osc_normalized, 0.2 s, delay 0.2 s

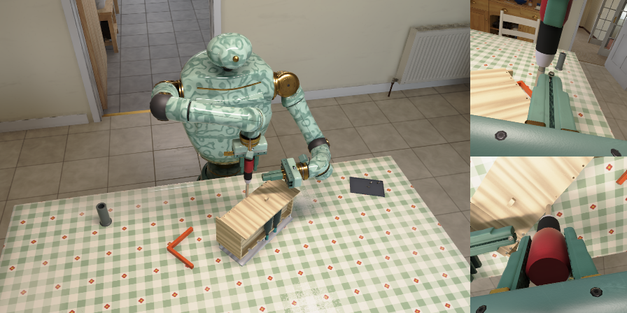R 476 5 333, 0 0 -100, 1 -100 0, 36. L 467 72 267, 0 -100 -6, -100 0 0, 2. Base. Camera 1487 -243 1318, -73 14 -67, 18 98 1

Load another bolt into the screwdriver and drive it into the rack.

[0.007, 0.007, 0.000, 0.000, 0.000, 0.000, 1.00, 0.000, 0.000, 0.000, 0.000, 0.000, 0.000, 0.99, 0.000, 0.000, 0.000]
